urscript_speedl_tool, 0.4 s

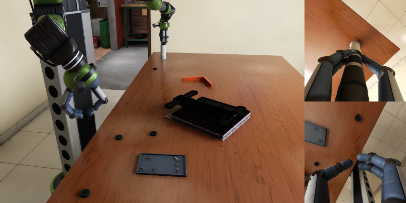R -196 338 629, -4 100 -3, -95 -5 -32, 9, tips 0 -14 130, 12 13 131, -12 13 131. L 70 388 1843, -5 100 -3, -32 1 95, 19, tips 0 19 144, 12 -15 146, -12 -20 146. Base. Camera 511, -1 42 91, 100 2 0

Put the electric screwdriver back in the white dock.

speedl(in_tool([-0.001, -0.001, 0.000, 0.00, 0.00, 0.00]), a=5) # right
rq_move(236) # right
set_thumb([0.000, 0.000, 0.000]) # right
set_index([0.000, 0.000, 0.000]) # right
set_middle([0.000, 0.000, 0.000]) # right
speedl(in_tool([-0.001, 0.001, 0.001, 0.00, 0.00, 0.00]), a=5) # left
rq_move(246) # left
set_thumb([0.000, 0.000, 0.000]) # left
set_index([0.000, 0.000, 0.000]) # left
set_middle([0.000, 0.000, 0.000]) # left
set_base([0.000, 0.000, 0.000])
